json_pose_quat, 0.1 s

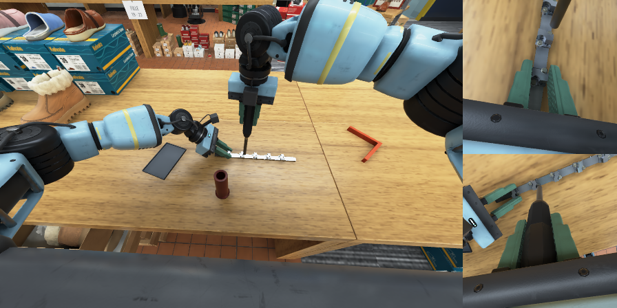R 562 -29 953, -2 1 -100, -17 -99 -1, 27. L 570 34 782, -3 -74 -67, -100 4 0, 19. Base. Camera 203 4 1259, 60 3 -80, 5 -100 0
{"right": {"position": [0.562, -0.029, 0.953], "rotation": [0.004, -0.996, 0.086, 0.011], "gripper": 0.027}, "left": {"position": [0.570, 0.034, 0.782], "rotation": [0.291, 0.634, -0.659, 0.280], "gripper": 0.019}, "base": [0.000, 0.000, 0.000]}

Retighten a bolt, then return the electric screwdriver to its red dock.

{"right": {"position": [0.562, -0.028, 0.952], "gripper": 0.000}, "left": {"rotation": [0.290, 0.635, -0.659, 0.281], "gripper": 0.000}}
